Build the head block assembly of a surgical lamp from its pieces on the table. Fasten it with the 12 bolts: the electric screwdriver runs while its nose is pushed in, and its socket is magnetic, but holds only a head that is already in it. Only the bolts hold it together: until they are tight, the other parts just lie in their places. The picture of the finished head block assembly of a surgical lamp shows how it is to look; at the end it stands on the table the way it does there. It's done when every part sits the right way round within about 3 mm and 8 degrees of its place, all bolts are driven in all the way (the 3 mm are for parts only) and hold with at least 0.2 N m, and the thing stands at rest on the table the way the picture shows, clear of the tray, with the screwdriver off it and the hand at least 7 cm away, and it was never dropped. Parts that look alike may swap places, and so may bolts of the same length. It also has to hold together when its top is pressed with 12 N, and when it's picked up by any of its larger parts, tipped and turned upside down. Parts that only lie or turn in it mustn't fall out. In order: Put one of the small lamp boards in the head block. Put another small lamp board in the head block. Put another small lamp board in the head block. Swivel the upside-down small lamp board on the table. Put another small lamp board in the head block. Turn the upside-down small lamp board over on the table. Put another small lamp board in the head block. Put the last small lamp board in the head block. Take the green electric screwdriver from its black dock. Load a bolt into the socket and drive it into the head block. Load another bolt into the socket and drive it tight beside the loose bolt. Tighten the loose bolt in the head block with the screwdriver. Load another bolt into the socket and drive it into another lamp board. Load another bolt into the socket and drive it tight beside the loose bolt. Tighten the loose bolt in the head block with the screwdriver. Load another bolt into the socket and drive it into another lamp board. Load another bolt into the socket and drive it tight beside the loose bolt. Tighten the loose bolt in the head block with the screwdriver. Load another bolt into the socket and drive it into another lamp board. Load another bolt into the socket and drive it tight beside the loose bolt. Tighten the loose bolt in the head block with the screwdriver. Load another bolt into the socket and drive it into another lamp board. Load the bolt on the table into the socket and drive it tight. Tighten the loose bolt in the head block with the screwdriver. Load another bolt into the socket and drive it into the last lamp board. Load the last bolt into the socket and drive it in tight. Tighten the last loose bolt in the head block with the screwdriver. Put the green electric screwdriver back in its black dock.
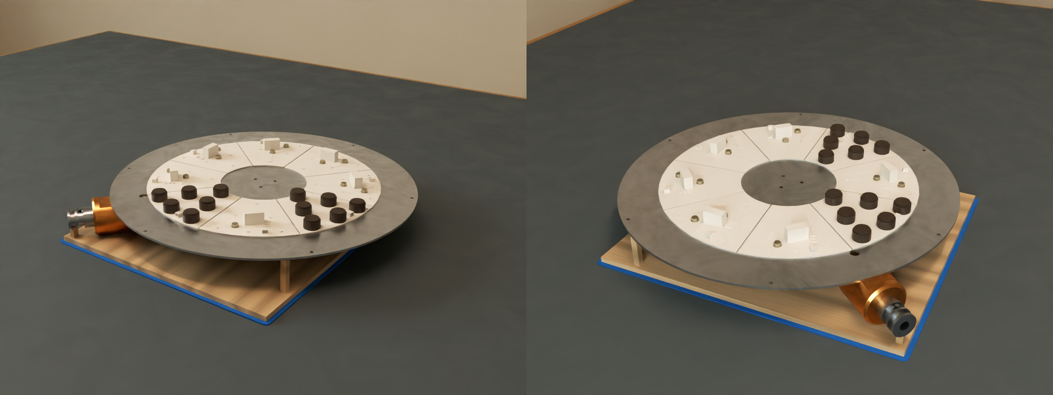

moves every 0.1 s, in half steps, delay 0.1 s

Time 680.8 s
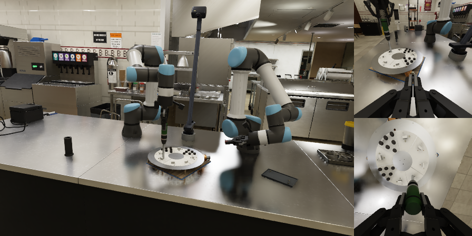C514 R489579510500600499498499400030 L575600523409530530532500595002

hold
hold
hold
hold
hold
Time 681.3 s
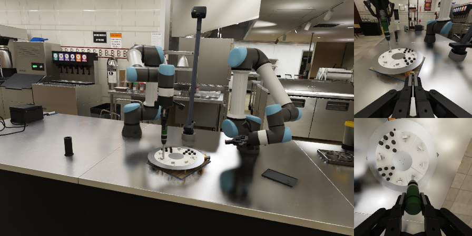C514 R489579510500600499498499400030 L575600523409530530532500595002

hold
R500508500
hold
hold
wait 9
R498498500
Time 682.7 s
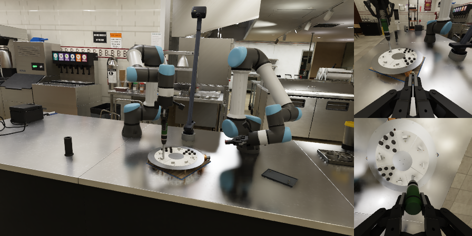C514 R489579510499600499498499400030 L575600523409530530532500595002

R498480500
R512462503
R533444507
R561444513
R581456516
